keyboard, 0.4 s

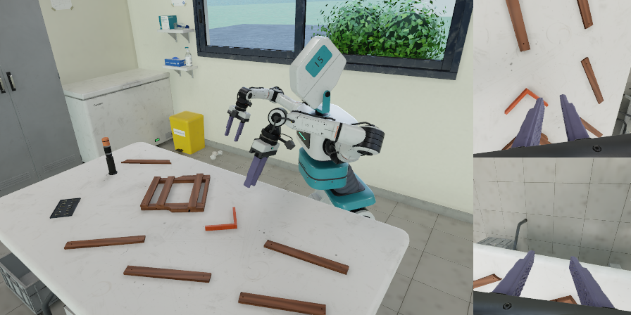R -61 730 1784, -34 94 -4, 69 22 -69, 66. L 23 616 1056, -39 91 -12, -48 -31 -82, 30. Base. Camera 875, -2 44 90, 100 4 0

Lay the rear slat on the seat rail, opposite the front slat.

L> d13 f20 s94 k7 j1 x21
